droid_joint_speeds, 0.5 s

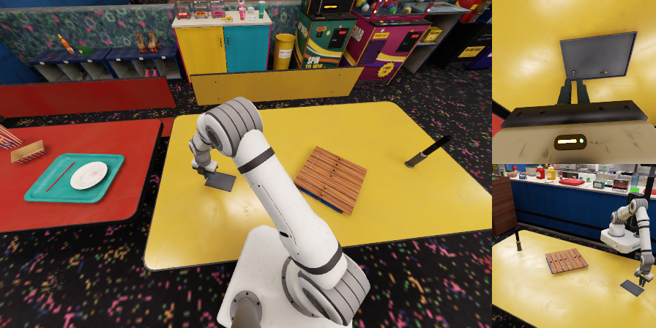R joints -63 51 92 6 40 -128, 312 521 60, -9 0 -100, 10 -100 0, 10. Torso joints 525. Base. Head 22 55. Camera -10 178 785, 53 22 -82, 38 -92 0

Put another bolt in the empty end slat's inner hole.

[0.02, 0.12, -0.06, 0.01, -0.07, -0.01, 0.91, 0.000, 0.000, 0.000, 0.000, 0.00, 0.00]
